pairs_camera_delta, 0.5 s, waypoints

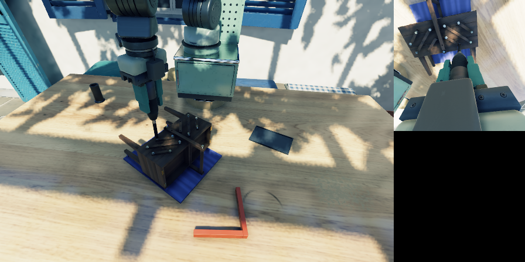R -114 -69 462, -1 76 65, -60 52 -61, 32. Camera 502, 1 -75 -66

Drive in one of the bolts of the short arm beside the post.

position x=+0 y=+0 z=+0 rotation rx=+0.8 ry=+0.2 rz=+0.4 grip=-10
